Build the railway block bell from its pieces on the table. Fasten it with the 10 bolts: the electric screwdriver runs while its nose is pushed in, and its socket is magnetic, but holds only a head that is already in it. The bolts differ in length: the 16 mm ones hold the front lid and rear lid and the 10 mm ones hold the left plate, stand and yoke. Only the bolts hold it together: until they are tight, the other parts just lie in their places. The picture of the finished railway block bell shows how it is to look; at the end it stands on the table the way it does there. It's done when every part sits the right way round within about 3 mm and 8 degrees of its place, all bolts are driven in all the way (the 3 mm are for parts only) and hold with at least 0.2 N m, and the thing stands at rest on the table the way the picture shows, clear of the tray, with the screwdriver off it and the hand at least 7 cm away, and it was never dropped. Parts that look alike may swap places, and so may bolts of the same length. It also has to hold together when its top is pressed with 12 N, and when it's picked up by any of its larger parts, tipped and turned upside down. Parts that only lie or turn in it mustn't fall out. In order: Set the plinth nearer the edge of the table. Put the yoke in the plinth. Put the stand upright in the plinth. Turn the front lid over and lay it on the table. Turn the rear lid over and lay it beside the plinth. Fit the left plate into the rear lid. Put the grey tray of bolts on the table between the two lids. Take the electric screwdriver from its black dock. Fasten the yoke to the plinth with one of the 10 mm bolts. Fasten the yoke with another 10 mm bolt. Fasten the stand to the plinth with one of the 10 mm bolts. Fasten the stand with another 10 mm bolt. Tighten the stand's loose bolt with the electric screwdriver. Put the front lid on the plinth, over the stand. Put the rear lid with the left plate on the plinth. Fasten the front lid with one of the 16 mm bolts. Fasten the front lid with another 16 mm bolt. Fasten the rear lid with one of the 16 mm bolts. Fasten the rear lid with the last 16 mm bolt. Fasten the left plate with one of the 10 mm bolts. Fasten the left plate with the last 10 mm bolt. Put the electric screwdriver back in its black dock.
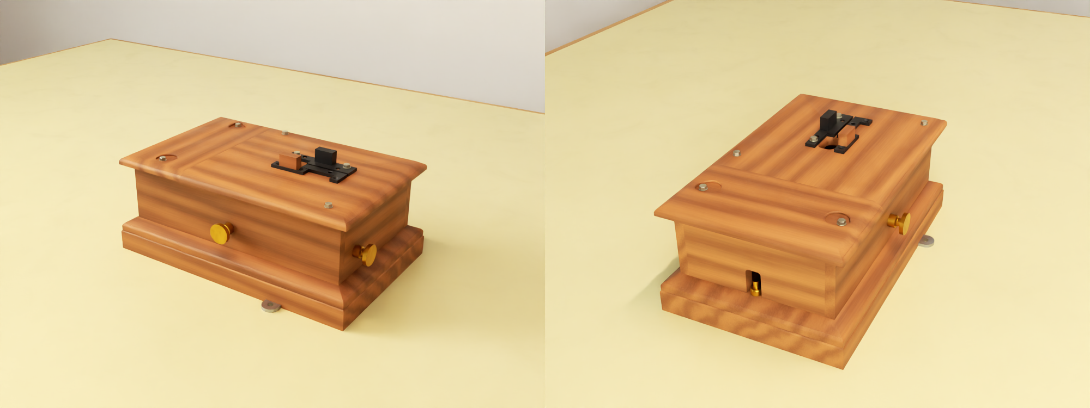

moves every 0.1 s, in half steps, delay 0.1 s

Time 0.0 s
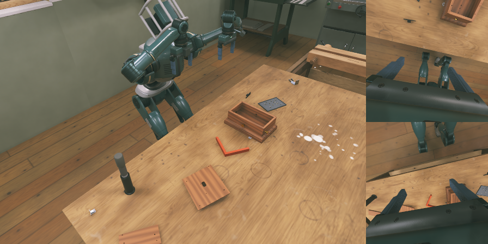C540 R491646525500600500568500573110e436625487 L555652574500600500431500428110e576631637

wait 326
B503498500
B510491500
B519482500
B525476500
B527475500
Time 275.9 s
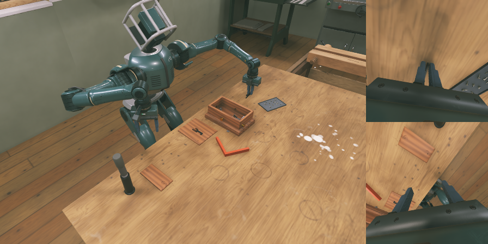C540 R450680446500600499400500497073e376638453 L602726583502600498579497439010e555657643

hold
hold
hold
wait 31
R500500500500500500503
R505500504 L500492500
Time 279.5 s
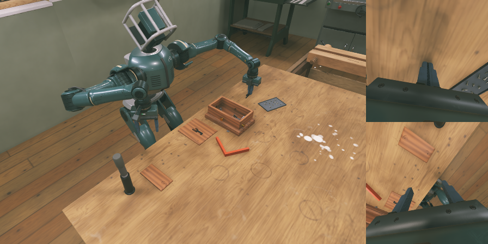C540 R450680446500600499400500497073e376638453 L602726583502600498579497439003e555657643

R512498512499498497490 L501480498
R525498522496494494500 L495464491498500504500e500486500
R537496534493492490477 L485452484497496507500
R551494547490490489500 L471454472494492513500
R564492557489488486483 L461464460491490520500
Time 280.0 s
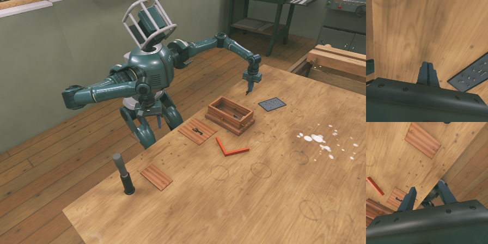C540 R456679452505600495400504492052e379635452 L600718581499600496580498441003e555655643

R570488563488486483500 L450468446486488527500
R571490565488484483485 L437468434483484532500
R571490565488484483500e552462506 L429466428484482535500
R574490564489486482491 L427466423484482536500e510490478
R574488564489486482500 L426464421481482537500
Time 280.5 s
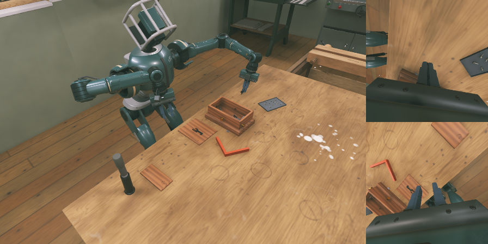C540 R475677469520597486404516478023e391626452 L585710565475595482586514451003e557655639

R571488565486486483494 L424460420481480537500
R571490565485486484500 L425466422484482541500
R573488566485486484500 L427462423484484541500
R574488564485486484500e577462535 L427460423486484542500e510496474
R571490565485486484500 L426460425487486543500
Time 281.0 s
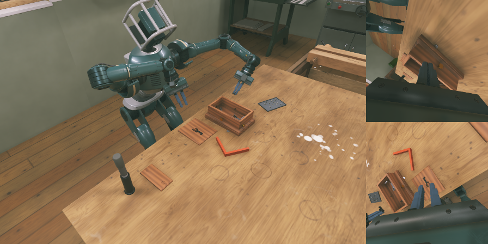C540 R494674486536591477411526463015e410614456 L565700544448577462584538461003e560654633

R570488564482488485500 L426460425489488543500
R572488563482488485500 L427460423489488543500
R571488561482488485500 L429460424490488542500
R569488560485488484500e569476556 L430460427490488542500
R565494551488488488500 L436468434492490536500
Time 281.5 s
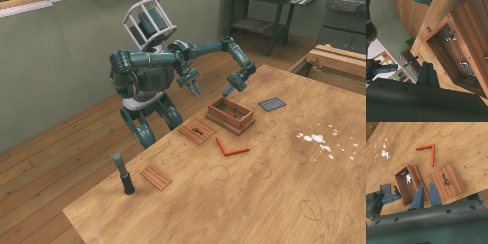C540 R514670505551579468420530448015e435604471 L544688522427545449566567465003e564655623

R560504538489490491500 L441478441493492530500e508508468
R550516520493494492500 L449490453494494519500
R538526504495496496500 L457500463496496509500
R524524495 L470506475498498504500
R514516493 L479506484
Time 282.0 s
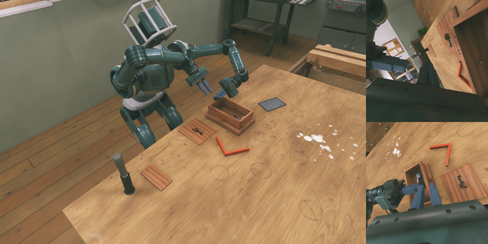C540 R526674510557575466425531442015e446605478 L532685511423531444556575465003e565657616

L490504493
hold
R500500500
hold
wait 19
R503506497
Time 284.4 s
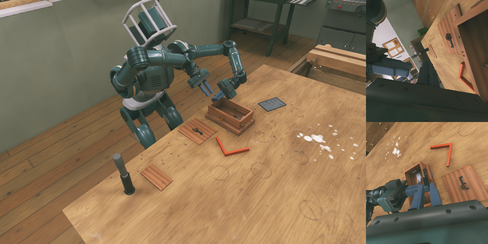C540 R527675509557575466425531442015e447606477 L530686509424531444556575465003e565658615

R510514493
R516522490
R521526488
R519524487
R513516491
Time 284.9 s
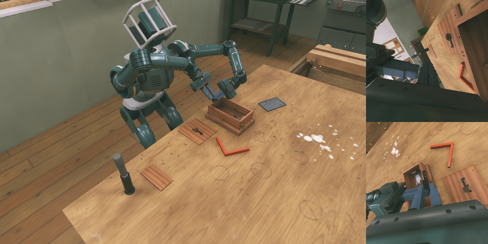C540 R530680507557575466425531442015e450608477 L530686509424531444556575465003e565658615

R506508496
hold
R500500500
R500500500501500498485
hold
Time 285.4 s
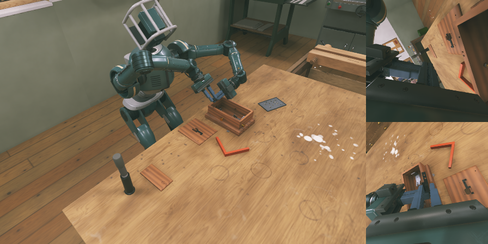C540 R532682506557575466425531442015e451610476 L530686509424531444556575465003e565658615

R500500500500500500500
hold
hold
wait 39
L500500500500500500515
L500500500500500500507
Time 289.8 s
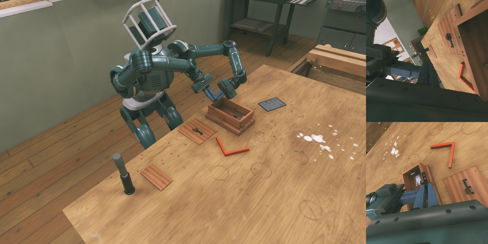C540 R532682506557575466425531442007e451610476 L530686510424531443556575465003e565658615

hold
hold
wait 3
L509498504
L518494513
L532488526501500498500
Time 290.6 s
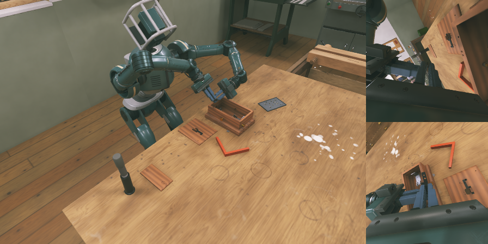C540 R532682506557575466425531442007e451610476 L531686510423531444556575465009e565658615

L543484537504500495500
L546486549514500484500
R498498499 L541492560521500472500
R492492503 L540496573531500461500
R486486507 L541498584537498453500e479454546
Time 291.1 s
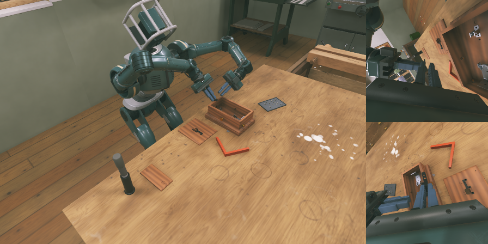C540 R531681506557575466425531442007e451610476 L542683523429548448567570474009e563654623

R481480509496494505500e482482505 L545498590541498448500
R476480509491484509500 L546496591542498446500
R480494504485472518500 L548496592542500446500
R486514498480460524500 L548496592542500446500
R493524492478454529500 L547494585537498451500
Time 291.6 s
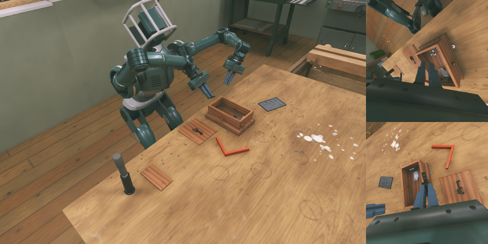C540 R526679508555577468432520429007e447607476 L554682547463589472593537495009e558644634

R492526490475450530500 L542492576533498456500
R491526491473448530500 L535492564530500463500
R491526491473448530500 L528492550524500471500
R492526490476448529500e502510495 L517494534515500481500
R492526490479446528500 L512498523510500487500
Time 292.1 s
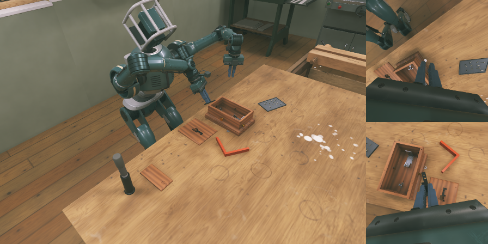C540 R524686505546585474475484404007e447611472 L563680564497600497600503502009e555642638

R491526491479444528500
R491526491481442527500 L501500503
R491526491482442525500 L500500500
R491526491484442526500
R491524491482442525500
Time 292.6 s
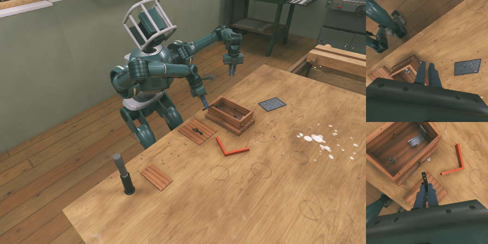C540 R521692503538590480525469409007e448615469 L564680566499600500600501502009e555642639

R491524491484442526500e506516492
R491524491486440522500
R491526491488438521500
R492526490490438522500
R491526491490438522500
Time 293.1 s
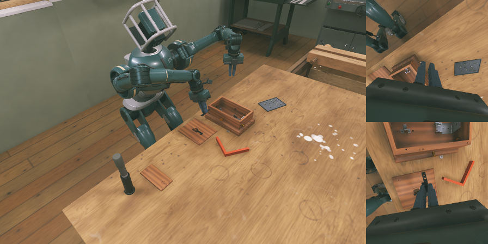C540 R519699500528595485575469441007e449620465 L564680566499600500600501502009e555642639

R491524491493438521500
R489524491494438519500
R492524490494438517500e504520491
R491524491494438517500
R491524491497438516500
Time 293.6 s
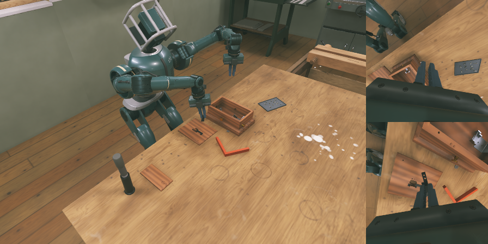C540 R517705498517598492598482493007e449627461 L564680566499600499600501502009e555642639

R489526491500436515500
R491524491502436516500
R491524491501436513500
R491524491501440513500
R491524491501444513500
